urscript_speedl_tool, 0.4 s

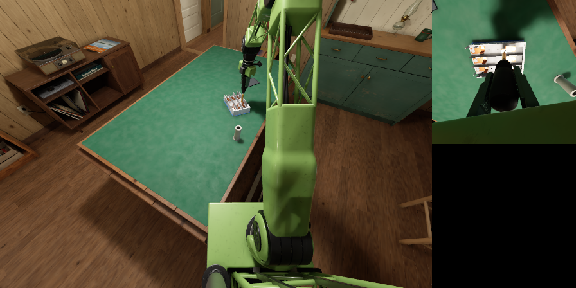R 190 587 910, 1 100 0, 51 0 -86, 37. Base. Head 0 54. Camera 773, 0 81 59, 100 0 0

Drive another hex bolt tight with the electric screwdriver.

speedl(in_tool([0.029, -0.059, -0.024, 0.00, 0.00, 0.00]), a=5)
rq_move(254)
set_base([0.000, 0.000, 0.000])
set_head([0.00, 0.00])
